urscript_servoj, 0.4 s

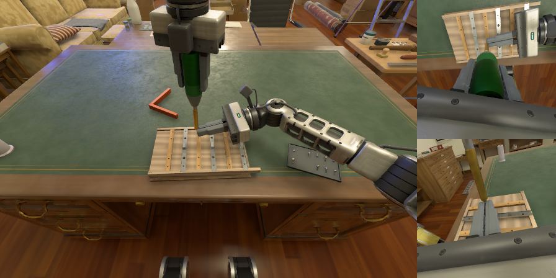R joints 48 32 -64 81 -43 57 -88, 441 20 106, -17 97 -17, 99 17 0, 1. L joints 110 18 -93 88 -71 94 52, 437 31 258, 0 1 -100, -31 -95 0, 38. Torso joints 348. Base. Head 0 50. Camera 117 0 456, 64 0 -77, 0 -100 0
servoj([0.8430, 0.5524, -1.1111, 1.4123, -0.7525, 1.0013, -1.5441]) # right
rq_move(253) # right
servoj([1.9231, 0.3080, -1.6229, 1.5286, -1.2378, 1.6480, 0.9125]) # left
rq_move(168) # left
set_torso([0.348])
set_base([0.000, 0.000, 0.0000])
set_head([-0.0016, 0.8723])

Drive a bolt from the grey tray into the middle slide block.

servoj([0.8398, 0.5528, -1.1097, 1.4111, -0.7507, 1.0030, -1.5473]) # right
rq_move(255) # right
servoj([1.9441, 0.3300, -1.6056, 1.5713, -1.2176, 1.6644, 0.9351]) # left
rq_move(255) # left
